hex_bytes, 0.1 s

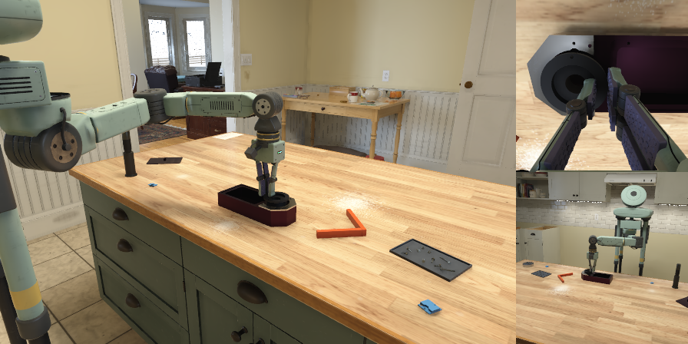R 26 378 964, 0 100 1, -74 0 67, 12. Base. Camera 1222, 0 32 95, 100 1 0

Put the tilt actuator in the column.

8017FF81C800800800FFF800800800
